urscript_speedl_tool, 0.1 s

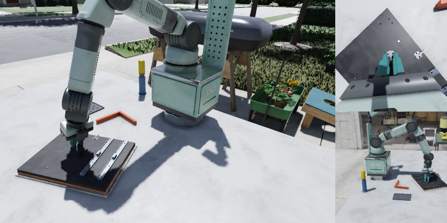R -320 487 627, -28 92 28, 69 -1 72, 15. Camera 527, 1 48 88, 100 -3 0

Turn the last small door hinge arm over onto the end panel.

speedl(in_tool([0.015, 0.000, -0.010, 0.01, 0.75, 0.01]), a=5)
rq_move(214)
